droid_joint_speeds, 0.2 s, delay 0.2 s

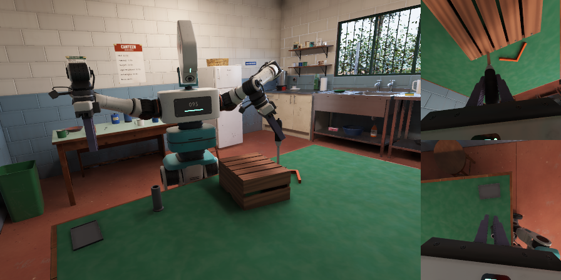R joints 127 63 -108 77 -77 108 103, 461 -460 328, 0 0 -100, -100 0 0, 14. L joints 130 33 -125 100 97 -96 129, 490 302 275, 13 49 -86, -96 27 0, 31. Torso joints 330. Base. Camera 1371 -314 555, -92 30 -26, 32 95 -5

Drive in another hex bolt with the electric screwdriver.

[0.00, 0.00, 0.00, 0.00, 0.00, 0.00, 0.00, 0.89, 0.00, 0.00, 0.00, 0.00, 0.00, 0.00, 0.00, 1.00, 0.000, 0.000, 0.000, 0.00]
